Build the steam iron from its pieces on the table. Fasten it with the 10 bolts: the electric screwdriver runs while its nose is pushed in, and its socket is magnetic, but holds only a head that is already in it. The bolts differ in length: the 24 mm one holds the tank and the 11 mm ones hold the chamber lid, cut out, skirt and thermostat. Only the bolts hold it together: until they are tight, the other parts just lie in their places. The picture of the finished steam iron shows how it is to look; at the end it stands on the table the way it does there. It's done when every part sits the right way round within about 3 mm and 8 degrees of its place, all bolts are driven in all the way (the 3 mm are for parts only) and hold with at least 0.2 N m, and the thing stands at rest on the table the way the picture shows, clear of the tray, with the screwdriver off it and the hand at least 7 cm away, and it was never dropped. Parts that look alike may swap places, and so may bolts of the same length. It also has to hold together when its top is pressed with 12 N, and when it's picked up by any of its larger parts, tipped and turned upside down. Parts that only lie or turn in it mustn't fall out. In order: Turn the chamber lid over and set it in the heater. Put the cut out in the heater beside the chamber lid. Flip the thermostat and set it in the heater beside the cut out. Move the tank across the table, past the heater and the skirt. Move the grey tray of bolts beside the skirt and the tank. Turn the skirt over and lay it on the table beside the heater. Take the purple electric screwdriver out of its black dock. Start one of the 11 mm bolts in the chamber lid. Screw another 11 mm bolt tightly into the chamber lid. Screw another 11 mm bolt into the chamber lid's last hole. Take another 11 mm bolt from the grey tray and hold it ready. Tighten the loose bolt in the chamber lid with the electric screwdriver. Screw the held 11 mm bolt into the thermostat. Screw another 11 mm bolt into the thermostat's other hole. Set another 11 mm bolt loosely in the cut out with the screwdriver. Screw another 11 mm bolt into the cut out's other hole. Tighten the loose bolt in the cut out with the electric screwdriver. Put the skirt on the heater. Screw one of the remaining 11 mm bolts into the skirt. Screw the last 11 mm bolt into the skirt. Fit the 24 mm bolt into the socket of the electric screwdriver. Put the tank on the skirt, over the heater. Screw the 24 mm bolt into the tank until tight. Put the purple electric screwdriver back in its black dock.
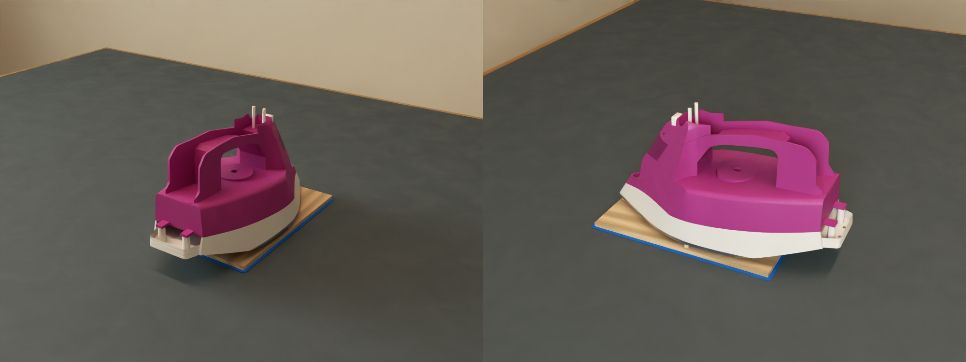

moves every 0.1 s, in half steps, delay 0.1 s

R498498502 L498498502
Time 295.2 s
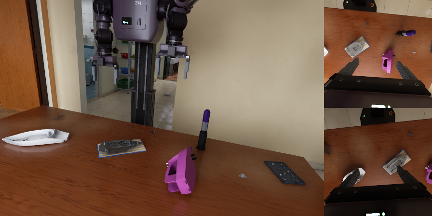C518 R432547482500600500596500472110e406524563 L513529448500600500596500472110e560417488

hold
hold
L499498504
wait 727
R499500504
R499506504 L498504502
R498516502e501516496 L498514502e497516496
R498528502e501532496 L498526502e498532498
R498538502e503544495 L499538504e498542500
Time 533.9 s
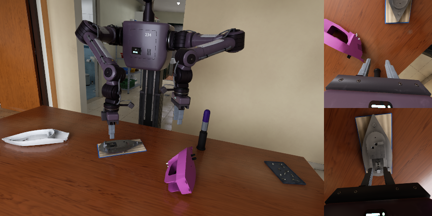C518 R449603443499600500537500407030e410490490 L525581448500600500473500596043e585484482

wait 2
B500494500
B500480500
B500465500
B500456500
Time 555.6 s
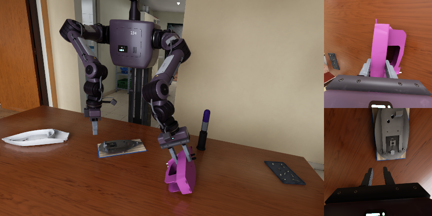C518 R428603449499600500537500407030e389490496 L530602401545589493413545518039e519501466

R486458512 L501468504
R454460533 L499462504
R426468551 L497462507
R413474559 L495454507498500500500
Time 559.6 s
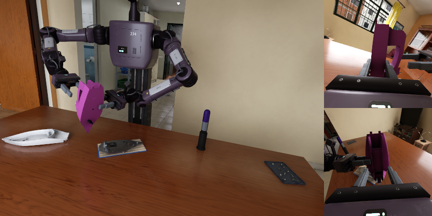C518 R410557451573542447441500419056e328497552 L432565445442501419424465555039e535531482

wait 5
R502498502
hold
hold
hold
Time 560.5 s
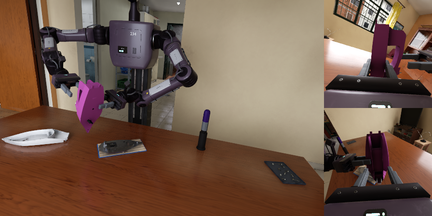C518 R410557451573543447441500419056e328497552 L432565445442501419424465555039e535531482

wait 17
R511504494502500500500
R521510489504498497500
R522512487
R520510487502498500500e510500468
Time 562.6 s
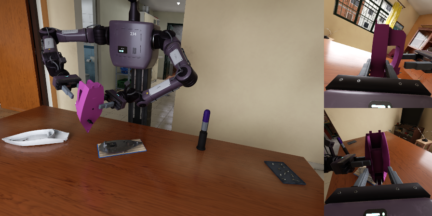C518 R413559449574543448442502419056e329498549 L432565445442501419424465555039e535531482

R519508489
R519506491
R517506494
R513506494
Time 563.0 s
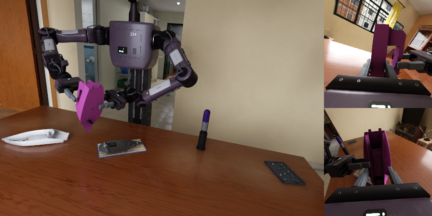C518 R417561447575543449443503418056e331499544 L432565445442501419424465555039e535531482

R508502497
R504500499
R502498502
R503498504500500500460
R501498504500500500460
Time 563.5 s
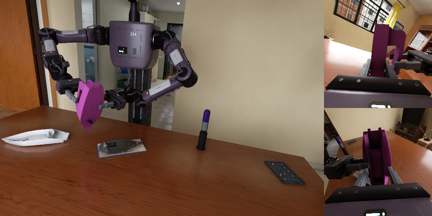C518 R418562446575543449443503418056e331500542 L432565445442501419424465555039e535531482

R500498502500500500460
hold
hold
R502498502498500500460
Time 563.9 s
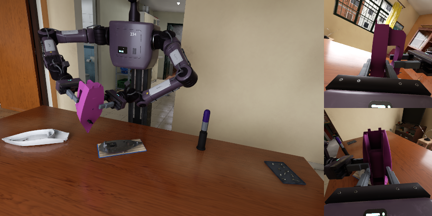C518 R418562446575543449443503418039e331500542 L432565445442501419424465555039e535531482

R502498502498500500490
R500500502500500500490
R500500502500500500490
hold
L502498502498500502500
hold
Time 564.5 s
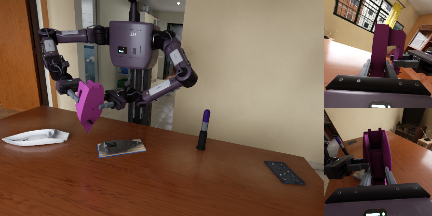C518 R418562446575543449443503418036e331500542 L432565445442501419424466554039e535531482

hold
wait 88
L501496504500500500515
L501496504500500500512
hold
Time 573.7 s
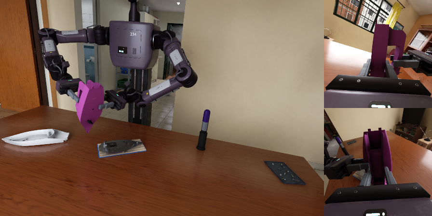C518 R418562446575543449443503418036e331500542 L432565445442501419423466554039e535531482

R502498502 L502498502
hold
hold
L505500507e505504509
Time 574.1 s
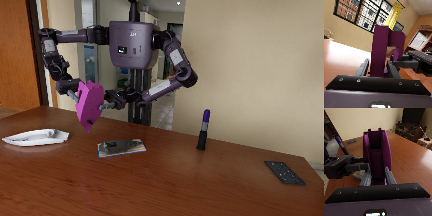C518 R418562446574543449443503418036e331500542 L432565445442500419424466555051e535531482

L512500516e515510520
L522500527e524514527
L527498536e531516532
L530496542e533516534
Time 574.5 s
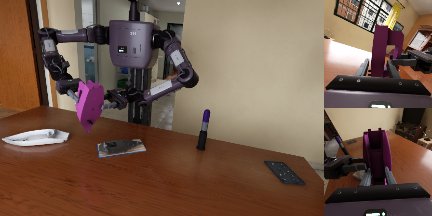C518 R418562446575543449443503418036e332499542 L434565447442501419424466554051e538533486

L533498544
L530498540
L521498531
R491500505504502501500 L521502519505504495500
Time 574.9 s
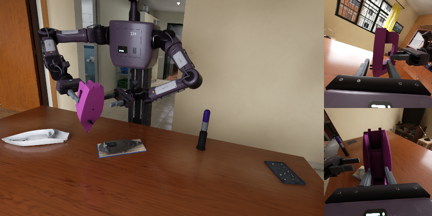C518 R418562446575543449443503418036e332499542 L441565456442501419424466555051e545535492

R470504514514506502500 L529508506516516486500
R453510523521508503500 L542514498525524476500
R445512528525508505500 L552516497530528469500
R442514531529510504500 L557518500532530467500
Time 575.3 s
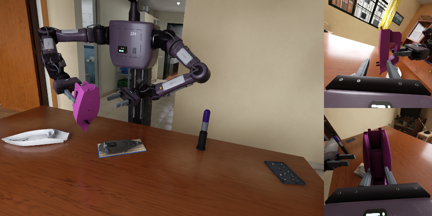C518 R412564448572549451439509421036e330497545 L447567458435515426426467559051e557524493

R439514529529512504500 L557518502531532465500
R438514531527512506500 L559520502529532462500
R436514531527512506500 L561520499529530460500
R434514532529512506500 L564520499528530458500
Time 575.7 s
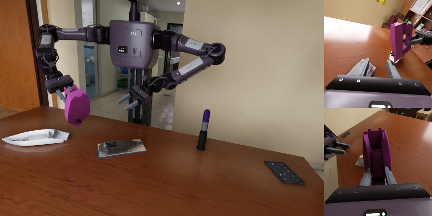C518 R399567454566562457433523430036e328494551 L459571458428547449432472568051e574499504

R428516533531514508500 L574520497525534452500
R422518535532518510500 L583518498525538446500e491478479
R415520538534520511500 L592520495522540438500
R407522544538524513500 L600520492519544433500
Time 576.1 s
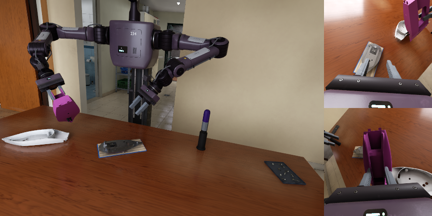C518 R383571462557575467424534445036e327491555 L474575458441578477443480579051e576492507

R404524546538526515500 L602516490512544432500e450484420
R402522546537526517500 L595510488507542434500
R399520545535528519500 L576508491505534447500
R400522547533530520500 L553506492503524461500
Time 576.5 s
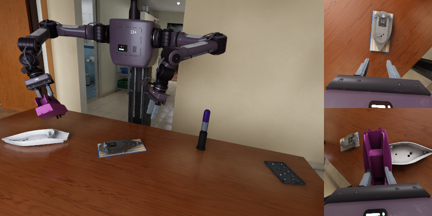C518 R362577471543588481412537471036e327487555 L496579455482598498464495593051e568489494

R400520547531530522500 L530502496499512478500
R400518547532530524500 L512500498499504492500
R401518544530532524500
R399520545528532526500
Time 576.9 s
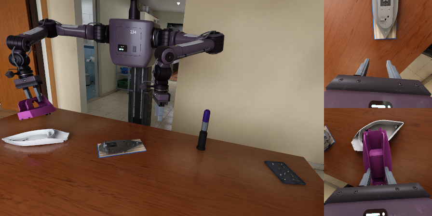C518 R339581481525597496403526501036e327487553 L503580454500600500474500597051e564489489

R399520545526532529500
R401520544524532529500
R413526541520528525500
R430534536517522522500
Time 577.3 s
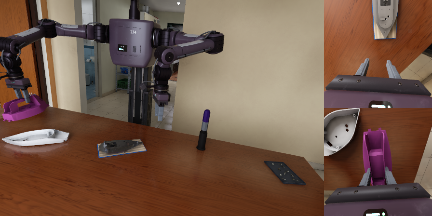C518 R317586490507599512404503528036e329487547 L503580454500600500474500597051e564489489

R457538524510512515500
R485534508
R498520502500500502500
hold
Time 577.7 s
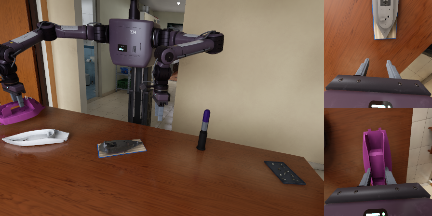C518 R307594495499598519408491538036e331491543 L503580454500600500474500597051e564489489

hold
hold
hold
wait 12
R505502503
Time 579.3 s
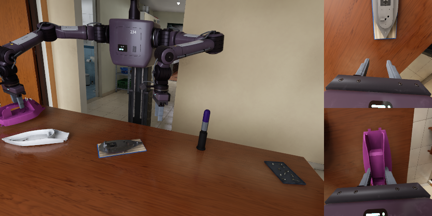C518 R307595495498598520408491538036e331492542 L503580454500600500474500597051e564489489

R507514503502502500500
R506520501
R502518502
R502512502
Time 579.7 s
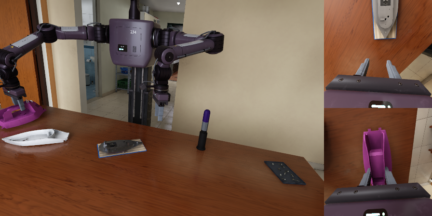C518 R307599495499598520408491539036e332493541 L503580454500600500474500597051e564489489

R502508502
R502506502
hold
hold
